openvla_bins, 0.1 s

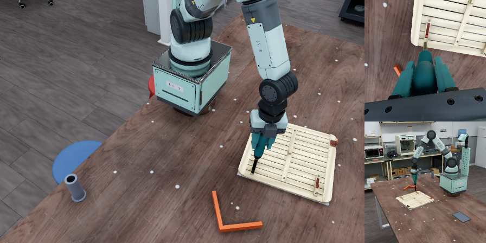R 242 67 921, 0 69 73, 100 3 -3, 34. Camera 903, 0 -68 -73

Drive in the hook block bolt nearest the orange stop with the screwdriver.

128 128 128 128 128 128 0
